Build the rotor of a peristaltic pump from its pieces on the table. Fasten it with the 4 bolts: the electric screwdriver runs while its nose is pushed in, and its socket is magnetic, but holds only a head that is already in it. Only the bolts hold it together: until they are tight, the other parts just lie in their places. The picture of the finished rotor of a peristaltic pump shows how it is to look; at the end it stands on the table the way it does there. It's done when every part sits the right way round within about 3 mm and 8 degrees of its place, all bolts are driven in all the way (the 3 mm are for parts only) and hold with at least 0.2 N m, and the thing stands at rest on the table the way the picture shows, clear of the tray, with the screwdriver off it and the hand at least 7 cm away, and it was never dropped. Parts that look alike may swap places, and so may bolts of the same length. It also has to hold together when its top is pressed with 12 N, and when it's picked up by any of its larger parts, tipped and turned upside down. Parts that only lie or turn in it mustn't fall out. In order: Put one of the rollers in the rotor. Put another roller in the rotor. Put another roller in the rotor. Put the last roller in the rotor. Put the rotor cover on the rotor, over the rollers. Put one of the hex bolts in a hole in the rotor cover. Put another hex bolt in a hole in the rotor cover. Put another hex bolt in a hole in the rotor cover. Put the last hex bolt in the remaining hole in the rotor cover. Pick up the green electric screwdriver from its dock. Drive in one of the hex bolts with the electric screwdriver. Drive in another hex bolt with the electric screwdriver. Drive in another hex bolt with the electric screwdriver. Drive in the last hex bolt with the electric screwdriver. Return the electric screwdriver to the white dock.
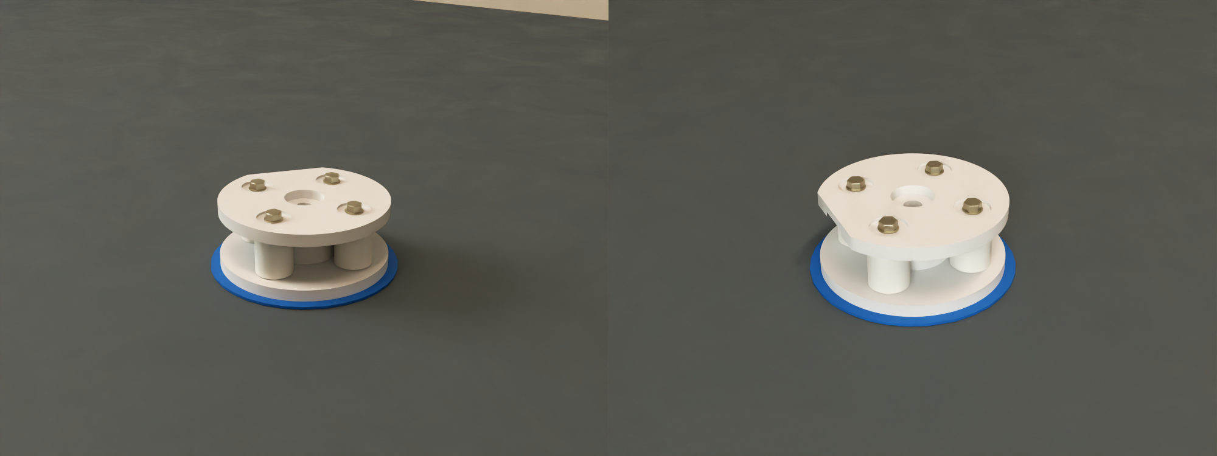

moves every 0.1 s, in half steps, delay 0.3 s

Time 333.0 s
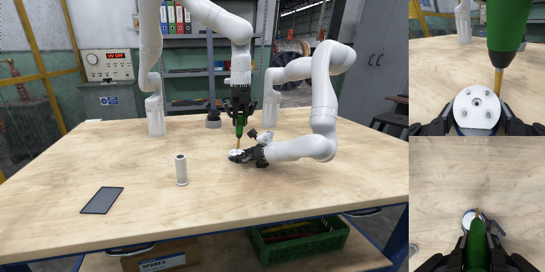C523 R535563431502600500599498517030e462448438 L534599428436543564571501571065e606505422

hold
hold
hold
hold
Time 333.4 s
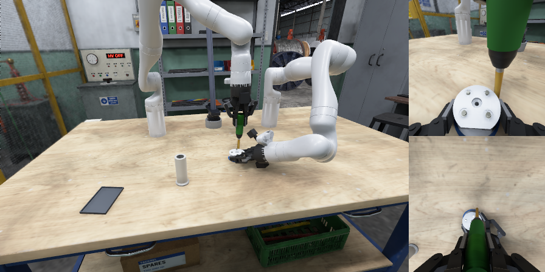C523 R535563432502600500599498517030e462447439 L534599428436543564571501571065e606505422

hold
hold
R487518502
hold
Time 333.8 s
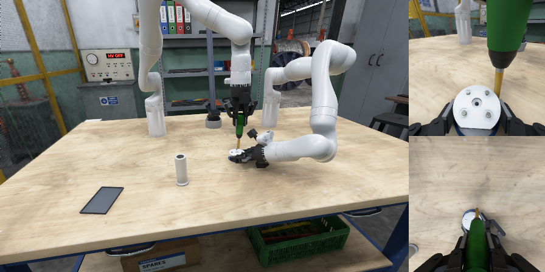C523 R535563432502600500599498517030e462447439 L534599428436543564571501571065e606505422

R489518503
hold
hold
hold
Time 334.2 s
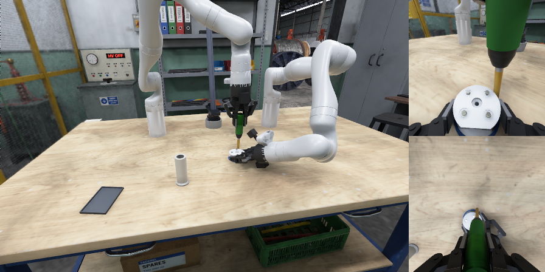C523 R535563432502600500599498517030e462447439 L534599428436543564571501571065e606505422

hold
hold
hold
hold
